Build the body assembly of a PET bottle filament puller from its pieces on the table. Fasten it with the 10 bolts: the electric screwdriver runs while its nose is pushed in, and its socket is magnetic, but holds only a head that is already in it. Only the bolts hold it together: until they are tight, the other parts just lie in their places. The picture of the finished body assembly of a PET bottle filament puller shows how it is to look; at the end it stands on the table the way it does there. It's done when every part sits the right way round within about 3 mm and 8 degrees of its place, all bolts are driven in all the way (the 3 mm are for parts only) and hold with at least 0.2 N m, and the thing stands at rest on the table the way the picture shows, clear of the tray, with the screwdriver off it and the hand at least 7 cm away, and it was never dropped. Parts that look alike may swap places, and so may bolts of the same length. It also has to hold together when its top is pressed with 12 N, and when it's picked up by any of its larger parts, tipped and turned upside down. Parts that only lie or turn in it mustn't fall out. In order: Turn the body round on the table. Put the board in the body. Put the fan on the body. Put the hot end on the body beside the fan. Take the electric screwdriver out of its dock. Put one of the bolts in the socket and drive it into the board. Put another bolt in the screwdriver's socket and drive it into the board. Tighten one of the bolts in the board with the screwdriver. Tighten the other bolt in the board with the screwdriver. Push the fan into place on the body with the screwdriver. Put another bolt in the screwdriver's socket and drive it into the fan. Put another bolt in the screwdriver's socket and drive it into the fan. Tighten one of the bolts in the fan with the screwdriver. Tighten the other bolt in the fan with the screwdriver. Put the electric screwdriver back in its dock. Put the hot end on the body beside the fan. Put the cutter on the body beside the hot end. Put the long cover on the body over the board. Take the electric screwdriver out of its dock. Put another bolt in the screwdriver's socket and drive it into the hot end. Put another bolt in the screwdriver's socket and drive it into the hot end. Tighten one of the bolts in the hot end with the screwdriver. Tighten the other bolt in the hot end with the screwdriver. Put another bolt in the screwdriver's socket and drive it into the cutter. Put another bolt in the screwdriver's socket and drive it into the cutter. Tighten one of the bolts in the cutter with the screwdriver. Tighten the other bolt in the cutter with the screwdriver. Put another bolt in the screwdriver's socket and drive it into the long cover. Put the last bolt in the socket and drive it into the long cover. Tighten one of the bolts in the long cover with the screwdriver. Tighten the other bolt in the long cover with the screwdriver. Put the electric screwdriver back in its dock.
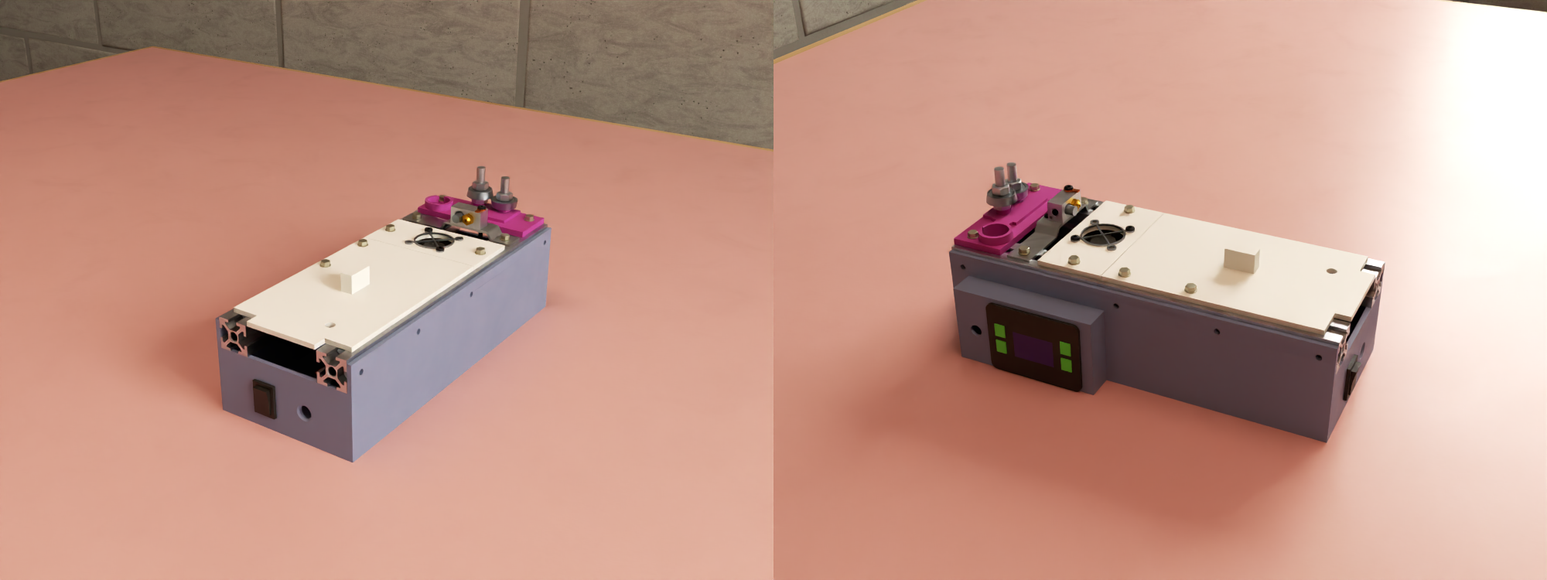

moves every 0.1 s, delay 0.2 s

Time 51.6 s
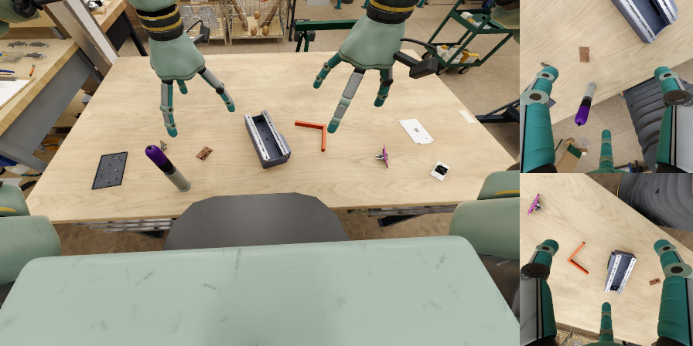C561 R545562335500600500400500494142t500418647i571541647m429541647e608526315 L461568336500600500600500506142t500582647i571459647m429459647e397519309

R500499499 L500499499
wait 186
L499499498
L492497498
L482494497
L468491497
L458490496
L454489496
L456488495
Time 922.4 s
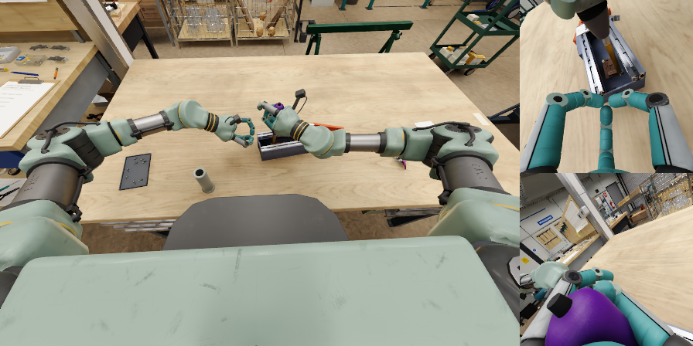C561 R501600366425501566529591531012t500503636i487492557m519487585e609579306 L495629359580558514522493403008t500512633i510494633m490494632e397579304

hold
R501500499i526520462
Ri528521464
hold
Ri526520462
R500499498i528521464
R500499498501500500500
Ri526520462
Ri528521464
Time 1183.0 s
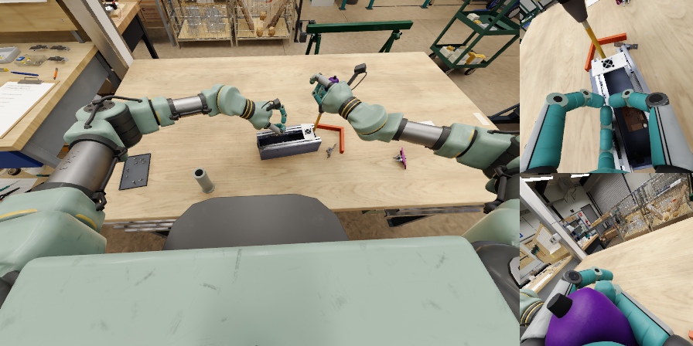C561 R544589384446502584538590522011t500502637i487492557m519487585e627570290 L524621366579559516525493403008t500512633i510494633m490494632e419573317

R492498497i528521464
R493498496
R493497496i526521462
R493497497i528521464
R493498497
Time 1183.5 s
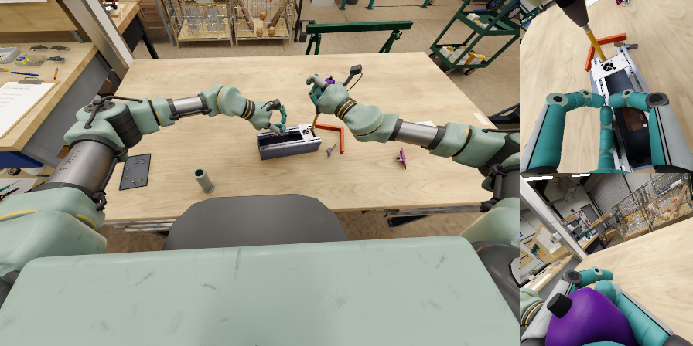C561 R541589384446502584539589523011t500502637i487492557m519487585e626570291 L524621366579559516525493403008t500512633i510494633m490494632e419573317

R495499498i527521462
R497498498i528521464
R498498498
Ri526521462
Ri528521464
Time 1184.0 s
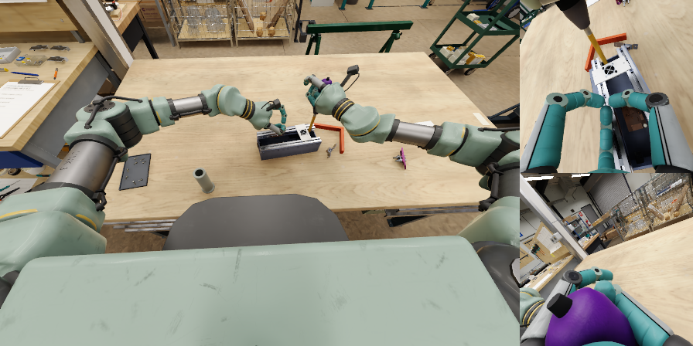C561 R539589383446502584539589523011t500502637i487492557m519487585e626570292 L524621366579559516525493403008t500512633i510494633m490494632e419573317

Rt500503499
Ri526521462
R499498499i528521464
hold
Rt500504498i526521462
Rt500503498i528521464
hold
Ri526521462
Ri528521464
hold
Ri526521462
Ri528521464
hold
Ri527521462
Ri528521464
hold
Ri526521462
Ri528521464
hold
Ri526521462
Ri528521464
hold
Ri526521462
Ri528521464
hold
Ri526521462
Ri528521464
hold
Ri526521462
Ri528521464
hold
Ri526521462
Ri528521464
hold
Ri526521462
Ri528521464
hold
Ri527521462
Ri528521464
hold
Ri526521462
Ri528521464
hold
Ri526521462
Ri528521464
hold
Ri526521462
Ri528521464
hold
Ri526521462
Ri528521464
hold
Ri526521462
Ri528521464
hold
Ri526521462
Ri528521464
hold
Ri526521462
Ri528521464
Rt500502499
Ri527521462
R500498497i528521464
R501498495
R500498494i526521462
R497498494i528521464
R494498495
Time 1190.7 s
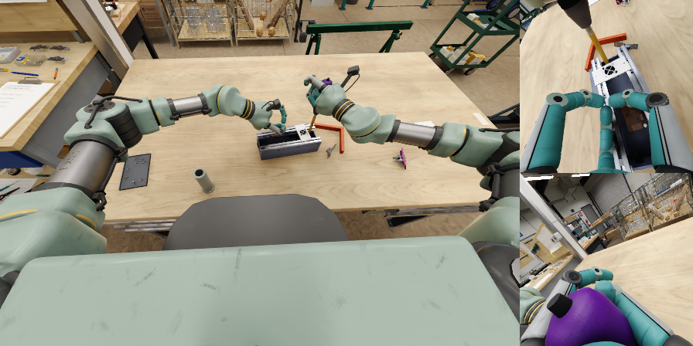C561 R539589382446502584539589523011t500502636i487492557m519487585e626570292 L524621366579559516525493403008t500512633i510494633m490494632e419573317

R493498496i526521462
R493498497i528521464
R493498497
R493497497i527521462
R493497497i528521464
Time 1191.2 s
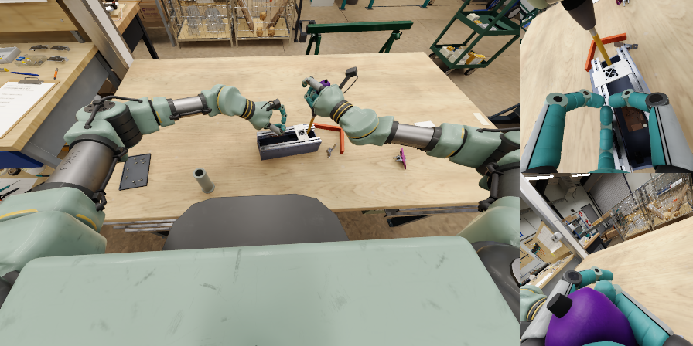C561 R537589381446502584539589522011t500502636i487492557m519487585e625570292 L524621366580559516525493403008t500512633i510494633m490494632e419573317

R495497498
Ri526521462
Ri528521464
R499498499t500503499
Ri526521462
Ri528521464
Rt500504498
Rt500503498i526521462
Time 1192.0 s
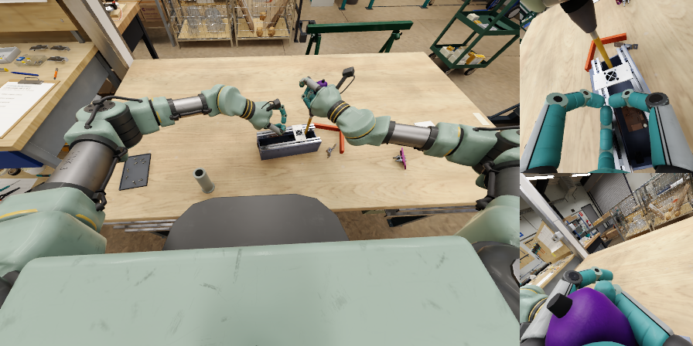C561 R535589380446502584539589523011t500502636i487492557m519487585e624570294 L524621366579559516525493403008t500512633i510494633m490494632e419573317

Ri528521464
hold
Ri526521462
Ri528521464
hold
Ri526521462
Ri528521464
hold
Ri527521462
Ri528521464
hold
Ri526521462
Ri528521464
hold
Ri526521462
Ri528521464
hold
Ri526521462
Ri528521464
hold
Ri526521462
Ri528521464
hold
Ri526521462
Ri528521464
hold
Ri526521462
Ri528521464
hold
Ri526521462
Ri528521464
hold
Ri527521462
Ri528521464
hold
Ri526521462
Ri528521464
hold
Ri526521462
Ri528521464
hold
Ri526521462
Ri528521464
hold
Ri526521462
Ri528521464
hold
Ri526521462
Ri528521464
hold
Ri526521462
Ri528521464
hold
Ri527521462
Ri528521464
hold
Ri526521462
Ri528521464
hold
R499498499i526521462
R500498501i528521464
R500499504
R499498507i526521462
R498498508i528521464
R497498506
R496498503i526521462
R495498500i528521464
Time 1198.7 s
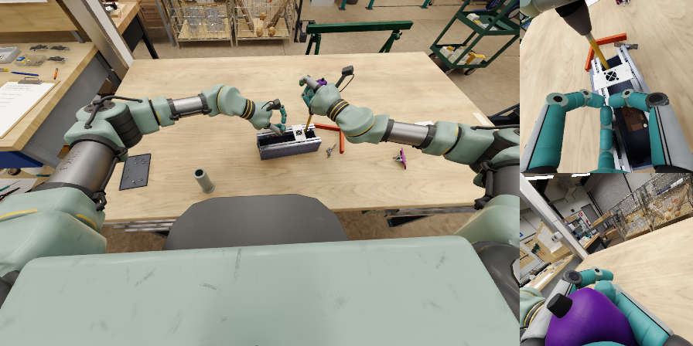C561 R535589383446502584539589523011t500502636i487492557m519487585e624570295 L524621366579559516525493403008t500512633i510494633m490494632e419573317

R495498499
Rt500502499i526521462
Ri528521464
hold
Ri527521462
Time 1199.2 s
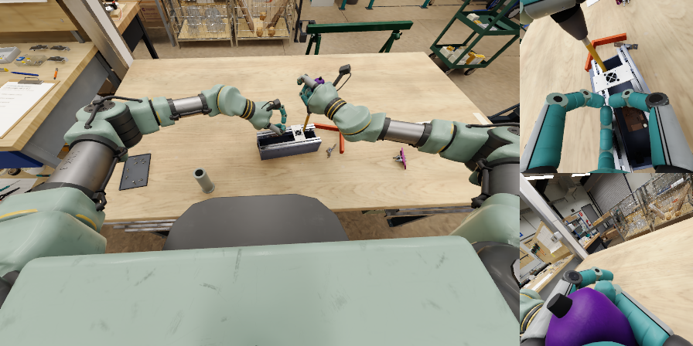C561 R534589384446502584539589523011t500502636i487492557m519487585e622571296 L524621366579559516525493403008t500512633i510494633m490494632e419573317

Ri528521464
hold
Ri526521462
Ri528521464
hold
Ri526521462
R499498499i528521464
Rt500503499
Ri527521462
Ri528521464
hold
Ri526521462
Ri528521464
hold
Ri526521462
Ri528521464
hold
Ri526521462
Ri528521464
hold
Ri526521462
Ri528521464
hold
Ri526521462
Ri528521464
hold
Ri526521462
Ri528521464
hold
Ri526521462
Rt500502499i528521464
hold
Rt500503498i526521462
Ri528521464
Rt500503499
Ri527521462
Ri528521464
hold
Rt500503498i526521462
Ri528521464
hold
Ri526521462
Ri528521464
hold
Ri526521462
Ri528521464
hold
Ri526521462
Ri528521464
hold
Ri526521462
Ri528521464
hold
R499497499i526521462
R500494500i528521464
R500490501
R497488505i526521462
R491487509i528521464
R484490514
R480493518i526521462
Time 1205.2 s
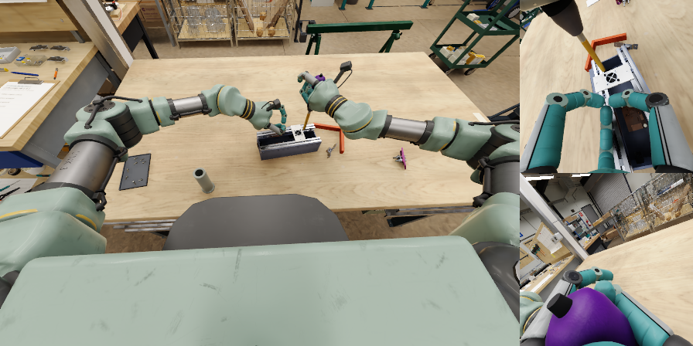C561 R534587385446502584539589523011t500502637i487492557m519487585e622569296 L524621366579559516525493403008t500512633i510494633m490494632e419573317

R481499517t500502499i528521464
R484502513
R490506506i526521462
R496508501i528521464
hold
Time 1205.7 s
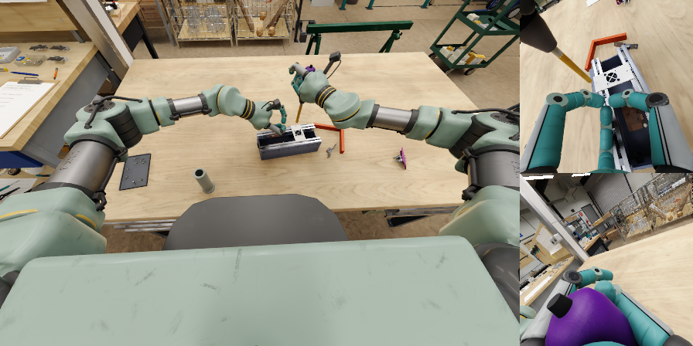C561 R527586392446502584539589523011t500502637i487492557m519487585e616569304 L524621366579559516525493403008t500512633i510494633m490494632e419573317

Ri527521462
R499499499i528521464
hold
Ri526521462
Ri528521464
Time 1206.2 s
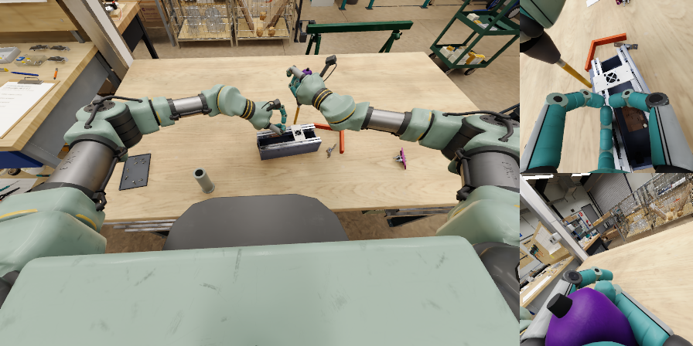C561 R526588393446502584539589523011t500502637i487492557m519487585e614571304 L524621365579559516525493403008t500512633i510494633m490494632e419573317

hold
Ri527521462
Ri528521464
hold
Ri526521462
Rt500503499i528521464
hold
Ri527521462
Ri528521464
hold
Rt500504498i526521462
Rt500503498i528521464
hold
Ri526521462
Ri528521464
hold
Ri526521462
Ri528521464
hold
Ri526521462
Ri528521464
hold
Ri526521462
Ri528521464
hold
Ri526521462
Ri528521464
hold
Ri526521462
Ri528521464
hold
Ri527521462
Ri528521464
hold
Ri526521462
Ri528521464
hold
Ri526521462
Ri528521464
hold
Ri526521462
Ri528521464
hold
Ri526521462
Ri528521464
hold
Ri526521462
Ri528521464
hold
Ri526521462
Ri528521464
hold
Ri527521462
Ri528521464
hold
Ri526521462
Ri528521464
hold
Ri526521462
Ri528521464
hold
R499497498i526521462
R499497496i528521464
R498497495
R498497494i526521462
R498497494i528521464
R499497495
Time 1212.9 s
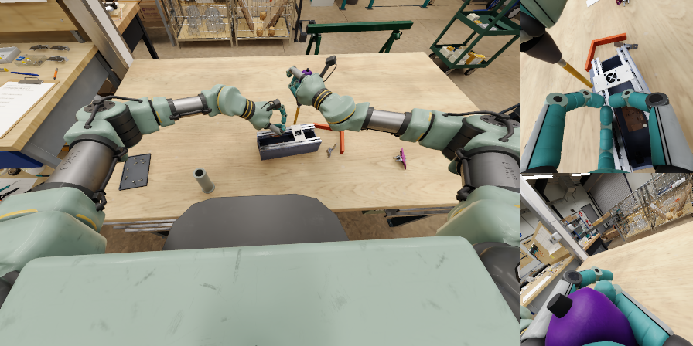C561 R526588392446502584539589522011t500502636i487492557m519487585e614571304 L524621365580559516525493403008t500512633i510494633m490494632e419573317

R500498495i526521462
R500498495i528521464
R499499495
Ri527521462
Ri528521464
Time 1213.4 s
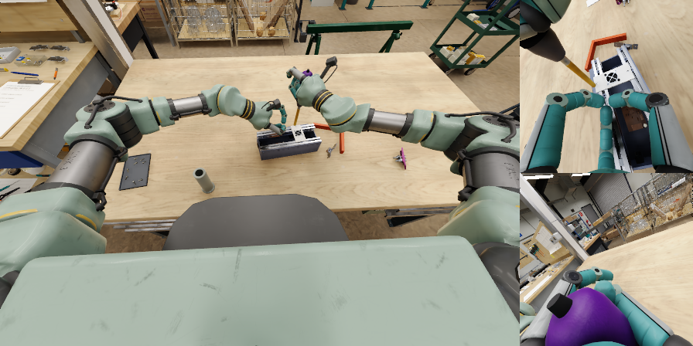C561 R526588391446502584539589523011t500502636i487492557m519487585e615571303 L524621365580559516525493403008t500512633i510494633m490494632e419573317

R499498498
Ri526521462
Ri528521464
hold
R499498499i526521462
Ri528521464
hold
Ri527521462
Ri528521464
hold
Ri526521462
Ri528521464
hold
Ri526521462
Ri528521464
hold
Ri527521462
Ri528521464
hold
Ri526521462
Ri528521464
hold
Ri526521462
Ri528521464
hold
Ri526521462
Ri528521464
hold
Ri527521462
Ri528521464
hold
Ri526521462
Ri528521464
hold
Ri526521462
Ri528521464
hold
Ri527521462
Ri528521464
hold
Ri526521462
Ri528521464
hold
Ri526521462
Ri528521464
hold
Ri527521462
Ri528521464
hold
Ri526521462
Ri528521464
hold
Ri527521462
Ri528521464
hold
Rt500502499i526521462
Ri528521464
hold
Ri527521462
Ri528521464
hold
Ri526521462
Ri528521464
hold
Ri527521462
Ri528521464
R499497501
R498496503i527521462
R498497505t500503499i528521464
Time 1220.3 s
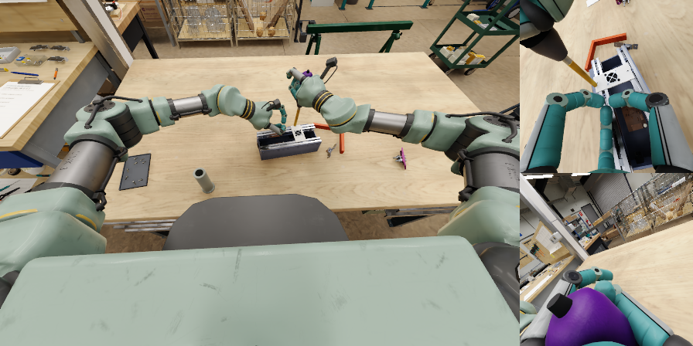C561 R526588390446502584539589522011t500502637i487492557m519487585e615571303 L524621366580559516525493403008t500512633i510494633m490494632e419573317

R498500505
R499502502i526521462
R499501498i528521464
R500499495
R500498495i527521462
